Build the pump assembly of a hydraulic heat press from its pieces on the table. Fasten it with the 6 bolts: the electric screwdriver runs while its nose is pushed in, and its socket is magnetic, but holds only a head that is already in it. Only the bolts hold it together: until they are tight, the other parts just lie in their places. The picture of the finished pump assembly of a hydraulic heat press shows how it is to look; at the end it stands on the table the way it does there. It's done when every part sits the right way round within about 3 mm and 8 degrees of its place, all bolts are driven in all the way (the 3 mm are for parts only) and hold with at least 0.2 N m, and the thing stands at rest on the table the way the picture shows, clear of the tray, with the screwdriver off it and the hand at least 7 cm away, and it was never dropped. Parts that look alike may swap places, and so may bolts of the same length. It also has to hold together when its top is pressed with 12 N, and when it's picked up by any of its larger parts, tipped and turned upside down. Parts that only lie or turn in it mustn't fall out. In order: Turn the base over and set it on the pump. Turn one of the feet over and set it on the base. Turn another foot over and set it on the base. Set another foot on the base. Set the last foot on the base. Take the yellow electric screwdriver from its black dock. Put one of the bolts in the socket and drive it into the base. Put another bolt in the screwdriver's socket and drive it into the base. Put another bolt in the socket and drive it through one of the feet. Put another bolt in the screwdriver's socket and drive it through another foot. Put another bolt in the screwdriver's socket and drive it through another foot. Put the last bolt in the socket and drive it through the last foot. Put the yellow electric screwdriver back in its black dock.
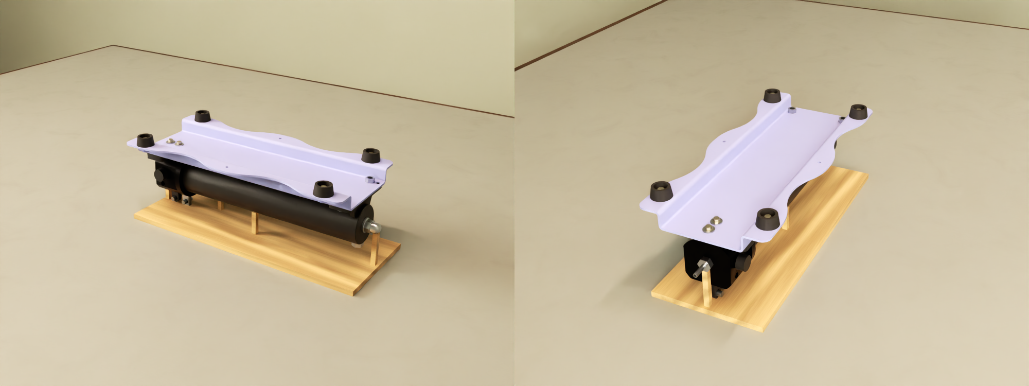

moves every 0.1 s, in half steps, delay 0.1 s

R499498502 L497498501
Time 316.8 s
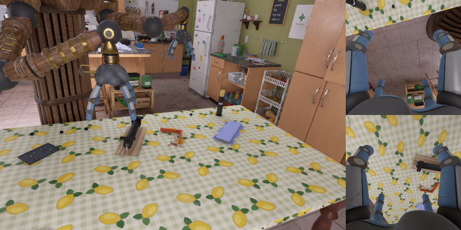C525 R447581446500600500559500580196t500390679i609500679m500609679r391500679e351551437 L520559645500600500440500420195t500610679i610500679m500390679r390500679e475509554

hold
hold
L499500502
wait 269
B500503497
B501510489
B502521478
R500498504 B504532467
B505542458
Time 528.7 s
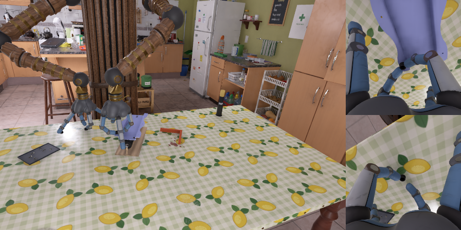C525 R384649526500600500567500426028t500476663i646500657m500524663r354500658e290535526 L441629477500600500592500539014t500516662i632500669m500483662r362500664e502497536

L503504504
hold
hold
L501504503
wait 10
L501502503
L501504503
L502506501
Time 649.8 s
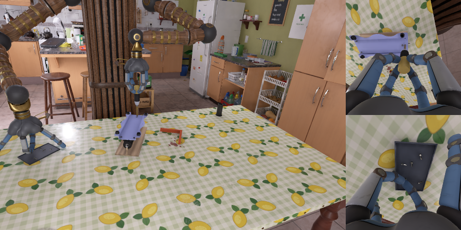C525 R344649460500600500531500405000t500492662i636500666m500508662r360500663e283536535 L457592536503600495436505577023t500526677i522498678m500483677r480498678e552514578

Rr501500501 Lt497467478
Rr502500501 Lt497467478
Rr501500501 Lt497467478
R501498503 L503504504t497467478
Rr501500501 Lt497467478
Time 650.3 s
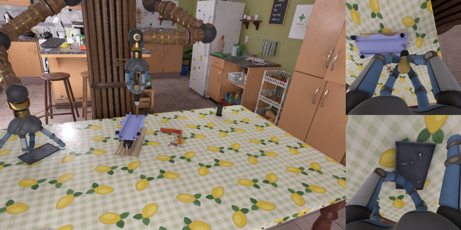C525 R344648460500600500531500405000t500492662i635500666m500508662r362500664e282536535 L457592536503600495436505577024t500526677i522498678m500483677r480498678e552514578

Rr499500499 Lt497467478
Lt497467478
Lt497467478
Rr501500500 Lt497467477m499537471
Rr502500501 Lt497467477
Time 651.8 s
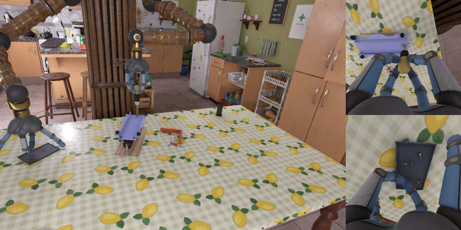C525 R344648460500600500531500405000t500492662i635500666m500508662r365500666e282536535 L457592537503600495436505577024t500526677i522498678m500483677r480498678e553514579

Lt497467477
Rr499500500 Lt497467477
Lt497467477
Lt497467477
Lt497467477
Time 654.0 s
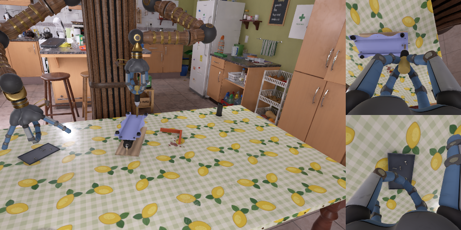C525 R354635464520598507534499406000t500492662i635500666m500508662r364500666e279535538 L458592536502600495436505577023t500526677i520495677m496483677r478501678e553514579

R563468526511496463500 Lt497467477i467511475m505537471
R564470529509496462500 L501504503498500499500t497467477i466510475r540500472
R564472529509496462500 Lt497467477
R563472526509496462500e522534519 Lt497467477
R563472526509498462500 Lt497467477
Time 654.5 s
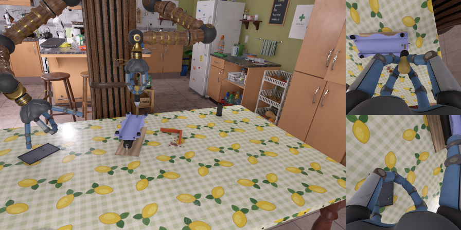C525 R373626471552584517537496407000t500492662i635500666m500508662r364500666e281543545 L458593537503600495436506576024t500526677i521497677m499483677r480498678e552515579

R562470523509498464500 L502506501t497467477r538501473
R563468522509496464500 Lt497467477
R560470518509498464500 Lt497467477
R553478519508498470500e532534507 L503504504t497467477
R540486515506498478500 Lt497467477
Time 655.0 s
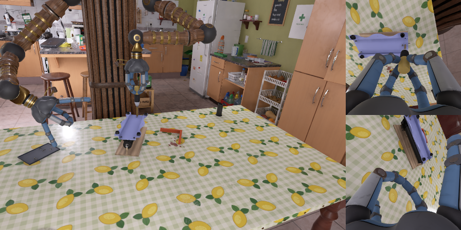C525 R391617477576560525537491407000t500492662i635500666m500508662r364500666e289554550 L458593536503600495436506576024t500526677i521498677m500483677r480498678e552514579

R524490510503500484500 Lt497467477
R513494506503500490500 L503506504t497467477
Lt497467477
Lt497467477m501537472
Lt497467477
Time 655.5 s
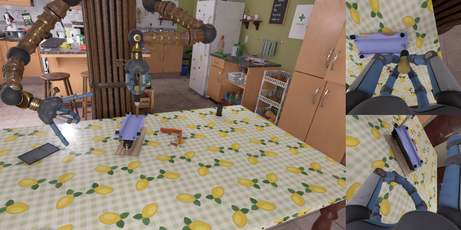C525 R397614479583549528537490407000t500492662i635500666m500508662r364500666e293558551 L458593537503600495436506576024t500526677i521498677m500483677r480498678e553515579

Lt497467477
Lt497467477
Lt497467477
Lt497467477
L501502503t497467477r538502473
L501498503t497467477e498492495
L501496503t497467477
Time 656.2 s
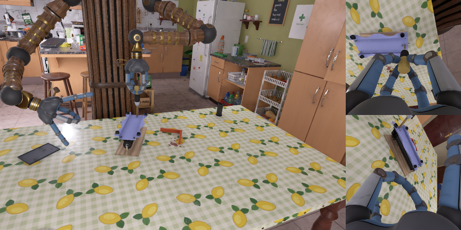C525 R397614479583549527536490407000t500492662i635500666m500508662r364500666e293558551 L458592537503600495436506576024t500526677i521498678m500483677r480498678e552515579

L502496501t497467477
L502496501t497467477
Lt497467477
Lt497467477
Lt497467477
Lt497467477
Lt497467477
Lt497467477
Lt497467477
Lt497467477
Lt497467477
Lt497467477
Lt497467477
Lt497467477
Lt497467477
Lt497467477
Lt497467477
Lt497467477
Lt497467477
Lt497467477
Lt497467477
Lt497467477
Lt497467477
Lt497467477r538503473
Lt497467477
Lt497467477m501536472
Lt497467477
Lt497467477i464509475
Lt497467477
Lt497467477
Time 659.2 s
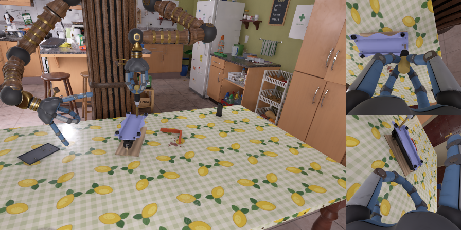C525 R397614479583549527536490407000t500492662i635500666m500508662r364500666e293558552 L458592536503600495436506576024t500526677i522498678m500483677r480498678e552513578

Lt497467477
Lt497467477
Lt497467477
Lt497467477
Lt497467477
Lt497467477
Lt497467477
Lt497467477
Lt497467477
Lt497467477
L501496503t497467477
L503488504t497467477
L503476504t497467477
L499454502500502500500t497467477
L496444498498506504500t497467477
L493452483493516510500t497467477e513476504
L487470472490524515500t497467477
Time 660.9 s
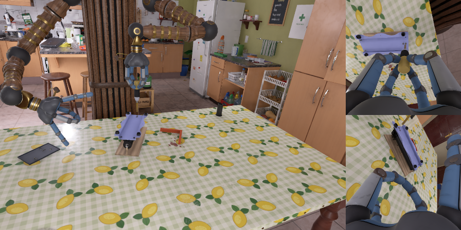C525 R397614479583549528536490407000t500492662i635500666m500508662r364500666e293558552 L457583536502600494437506578024t500526677i522498678m501483677r480498678e554510578

L485484466489528519500t497467477
L484492465486528520500t497467477
L483494467484528519500t497467477r538504473e516508530
L482494469482528518500t497467477
L484498468481528517500t497467477m500536473
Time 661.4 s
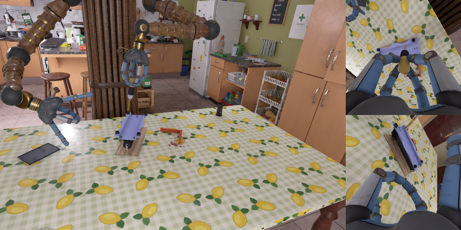C525 R397614479583549527536490407000t500492662i635500666m500508662r364500666e293558552 L452579526483597485458507591024t500526677i522498678m501483677r480498678e558509583

L484502468481528517500t497467477
L483500467480526519500t497467477e510516529
L483496467478526518500t497467477
L484496465477526515500t497467477
L483498467477524515500t497467477
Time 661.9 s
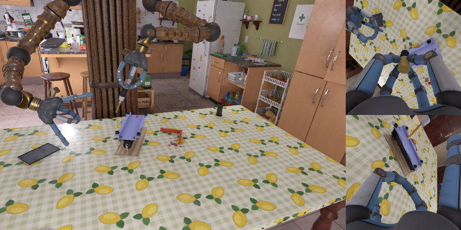C525 R397614479583549527536490407000t500492662i635500666m500508662r364500666e293558552 L447578515463589474481520596024t500526677i522498678m501483677r480498678e560513590

L481496466475524515500t497467477
L480494468472524516500t497467477i464508474
Rm500500501 L479496465472522516500t497467477m500535473e498520513
L475498464473520514500t497467477
Rm500499499 L468500460474518512500t497467477
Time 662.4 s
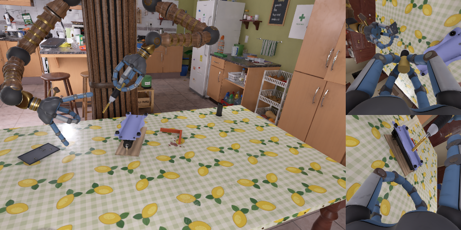C525 R397614479583549527537490407000t500492662i635500666m500508662r364500666e293558552 L440577505445576466500541591024t500526677i522498678m501483677r480498678e560518594

Rt500501500 L462502459477516511500t497467477e479520483
L458508468485510508500t497467477
R501498503 L458512477t497467477r537505473
L465510485t497467477
L477506493t497467477m499535473
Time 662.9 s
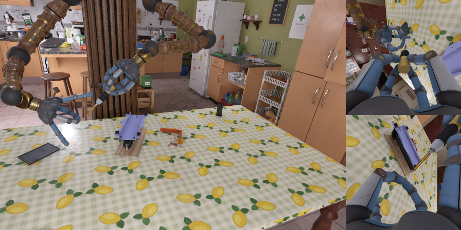C525 R397615479583549528536490407000t500492662i635500666m500508662r364500666e293558552 L430579494435566462507555583024t500526677i522498678m501483677r480498678e554524589

L486504497t497467477
L494504499t497467477e494502490
L499502502t497467477
Lt497467477
Lt497467477
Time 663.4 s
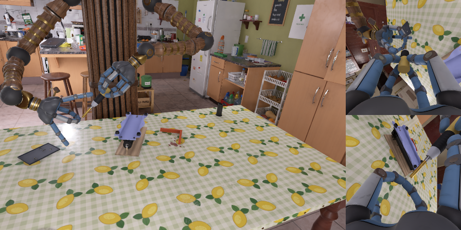C525 R397614479583549527537490407000t500492662i635500666m500508662r364500666e293558552 L426581492435566461507555583024t500526677i522498678m500483677r480498678e551526586

Lt497467477
Lt497467477
Rt500501499 Lt497467477
Rm500499500 Lt497467477
Lt497467477
Lt497467477
Lt497467477
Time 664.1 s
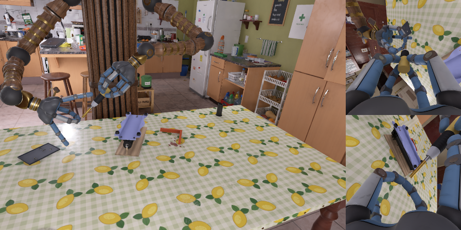C525 R397614479583549527536490407000t500492662i635500666m500508662r364500666e293558552 L426581492435566461507555583024t500526677i522498678m500483677r480498678e551526586

Lt497467477
Lt497467477m499535474
L498498504t497467477
L496500505t497467477r537506474
L494502504501502503500t497467477
L494502504t497467477
L496500505t497466477
R501496503 L497500505t497466477
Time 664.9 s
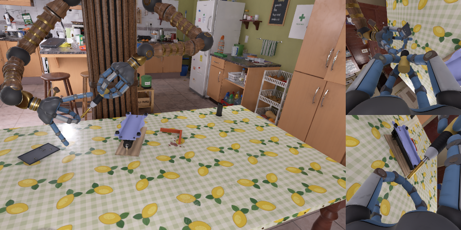C525 R397614479583549527536490407000t500492662i635500666m500508662r364500666e293558552 L424582492435566462507555584024t500526677i522498678m500483677r480499678e551526585

L497500505t497466477
L496500503t497466477
L496500503505496503500t497466477
L496500503514486507500t497466477
L498502504519478511500t497466477m500534474
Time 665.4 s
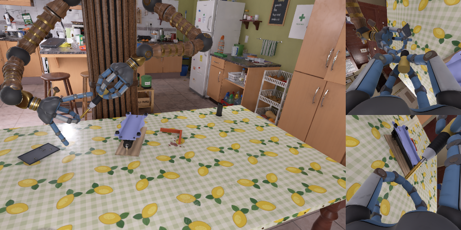C525 R397614479583549527536490407000t500492662i635500666m500508662r364500666e293558552 L423583492435566463504552585024t500526677i522498678m500483677r480499678e550527585

L498502504523476513500t497466477r536506475
L499500502523474513500t497466477e488524507
L501500503523474513500t497466477i463508474
Rm501500500 L501500503523476513500t497466477
L503500504523476513500t497466477
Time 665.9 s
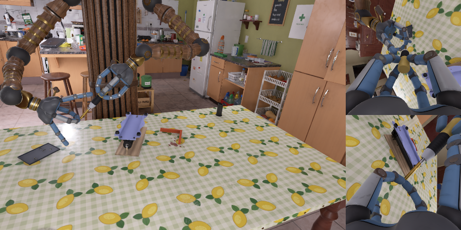C525 R397614479583549527536490407000t500492662i635500666m500508663r364500666e293558552 L423584492436567462477531592024t500526677i522498678m500483677r480499678e547535588

L503500504523474513500t497466477
L501500503523474513500t497466477
Rm501499499 L500500504523474513500t497466477
L500498504523474513500t497466477
L500498504523476513500t497466477
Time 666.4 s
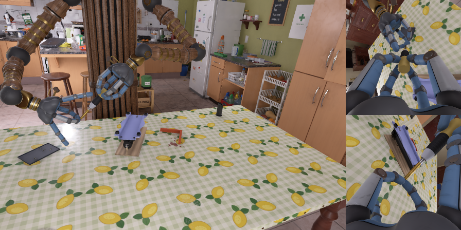C525 R397614479583549527536490407000t500493662i635500666m500508663r364500666e293558551 L424584492437568461452506588024t500526677i522498678m500483677r480499678e542543592

L500500504523476513500t497466477m499534475e486520506
L502498505519478511500t497466477
L504494506t497466477
L508490506t497466477
Rm500499499 L513486506t497466476
